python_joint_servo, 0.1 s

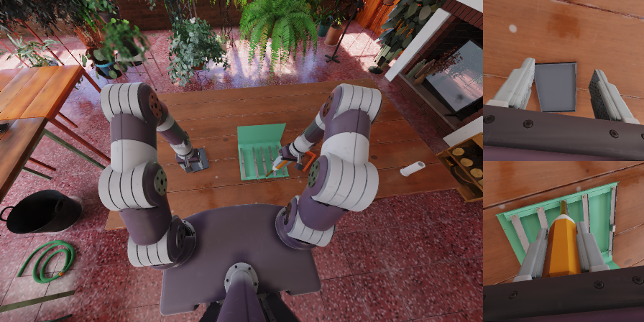R joints 24 17 48 96 38 33 -58, 366 -241 898, 2 36 -93, 1 93 36, 33. L joints -1 35 19 110 0 16 1, 410 184 884, 0 0 -100, 0 100 0, 70. Torso joints 736. Base. Camera 8 -9 1595, 49 -6 -87, -12 -99 0
right.servo_j([0.417, 0.288, 0.829, 1.677, 0.660, 0.582, -1.004])
right.gripper.move(0.033)
left.servo_j([-0.014, 0.603, 0.324, 1.926, -0.007, 0.287, 0.018])
left.gripper.move(0.070)
torso.move(0.736)
base.move(0.000, 0.000, 0.000)

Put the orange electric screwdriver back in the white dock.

right.servo_j([0.437, 0.297, 0.830, 1.666, 0.658, 0.595, -1.020])
right.gripper.move(0.000)
left.servo_j([-0.015, 0.602, 0.325, 1.927, -0.011, 0.287, 0.022])
